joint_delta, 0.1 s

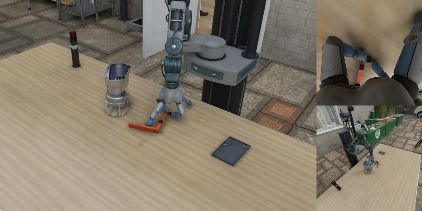R joints 56 -86 39 119 0 22 -48, 440 27 -10, 0 0 -100, 21 98 0, 24, tips 0 -22 127, 128 0 134, 0 21 128, -128 0 134. Torso joints 570. Base. Camera 1530 742 888, -68 -49 -54, -60 80 3

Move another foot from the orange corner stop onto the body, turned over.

R499501513497501491499491t500505500i494500506m500495500r506500506 B500500500
